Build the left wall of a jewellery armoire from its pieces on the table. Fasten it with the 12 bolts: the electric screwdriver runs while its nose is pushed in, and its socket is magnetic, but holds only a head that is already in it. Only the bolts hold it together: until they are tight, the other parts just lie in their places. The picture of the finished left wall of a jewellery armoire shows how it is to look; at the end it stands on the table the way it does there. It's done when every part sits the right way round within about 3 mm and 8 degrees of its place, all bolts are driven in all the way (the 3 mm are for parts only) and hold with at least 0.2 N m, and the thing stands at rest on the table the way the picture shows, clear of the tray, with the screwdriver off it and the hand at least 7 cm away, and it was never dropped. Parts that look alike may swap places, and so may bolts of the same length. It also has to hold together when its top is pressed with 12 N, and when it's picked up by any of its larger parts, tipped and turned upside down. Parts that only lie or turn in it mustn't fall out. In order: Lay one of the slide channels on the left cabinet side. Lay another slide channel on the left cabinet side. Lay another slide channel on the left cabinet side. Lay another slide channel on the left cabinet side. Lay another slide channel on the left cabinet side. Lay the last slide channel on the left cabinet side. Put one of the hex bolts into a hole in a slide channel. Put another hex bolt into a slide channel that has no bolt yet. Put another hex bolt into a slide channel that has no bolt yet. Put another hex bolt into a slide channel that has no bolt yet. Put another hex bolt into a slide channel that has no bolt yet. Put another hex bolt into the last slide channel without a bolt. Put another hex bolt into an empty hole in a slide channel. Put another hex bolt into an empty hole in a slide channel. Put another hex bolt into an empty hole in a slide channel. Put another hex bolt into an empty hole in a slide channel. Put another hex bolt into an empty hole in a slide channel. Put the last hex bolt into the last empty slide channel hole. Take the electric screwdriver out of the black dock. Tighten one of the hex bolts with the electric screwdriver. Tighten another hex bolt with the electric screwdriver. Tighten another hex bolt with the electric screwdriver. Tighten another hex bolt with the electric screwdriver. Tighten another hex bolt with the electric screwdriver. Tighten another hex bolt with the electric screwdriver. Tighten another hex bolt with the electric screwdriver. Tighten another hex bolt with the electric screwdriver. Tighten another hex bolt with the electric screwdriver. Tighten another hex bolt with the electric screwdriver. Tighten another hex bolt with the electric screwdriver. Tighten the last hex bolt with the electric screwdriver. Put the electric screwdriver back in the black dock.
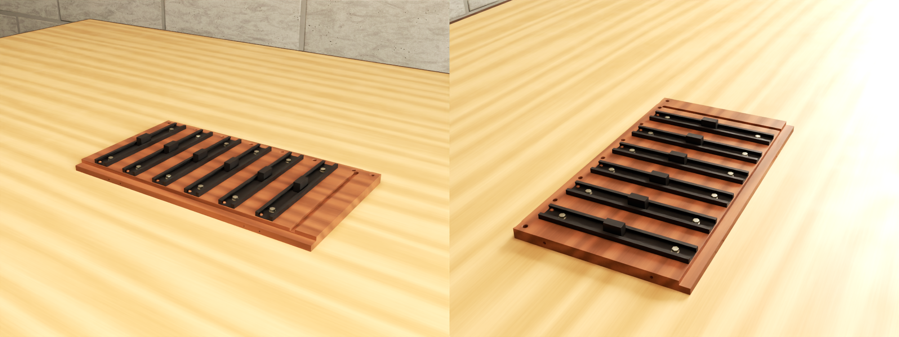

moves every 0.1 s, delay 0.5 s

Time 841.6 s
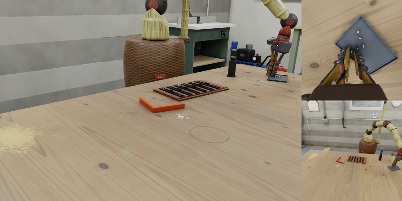C518 R667590651486599506537511408007e597455669

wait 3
R498496500
R498492500
R498485500500501500500
R496480498500503500500
R490478492500506499500
R481482485500511500500
R473488477499517500500
R467494471499521500500
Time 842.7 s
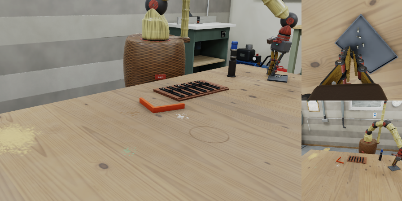C518 R666588650486599506537511408007e596453669

R463497468499523500500
R462497467499524500500
R462498467499524500500
R462498466499524500500
R463497467499525501500
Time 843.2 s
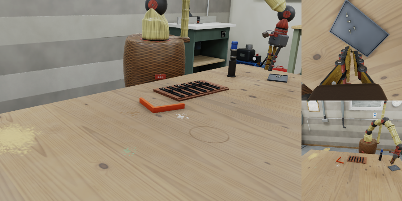C518 R656581640489599508514510401007e588444664

R463496467499525501500
R462497466499524501500
R461497466499524501500
R462496467499524500500
R461497468499524501500
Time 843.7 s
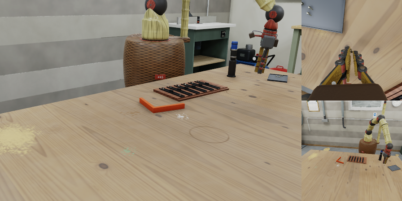C518 R636580621494599512469509405007e576437653

R461497467498524501500
R461499467498524501500
R462498466499524501500
R462498466499525501500
R462498466499525501500
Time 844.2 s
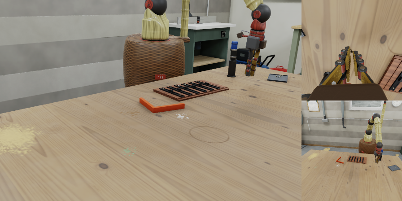C518 R616579603499599513430508429007e564434642

R462498467499524501500
R462498467499524501500
R462498467499524502500
R462498467499524502500
R462497467499524501500
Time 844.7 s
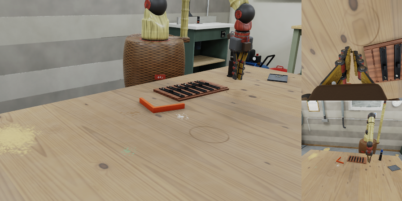C518 R596579584503599511406507467007e551432633

R461497467499524501500
R461497467499524502500
R462498467500525502500
R464497466500525501500
R464498467499524501500
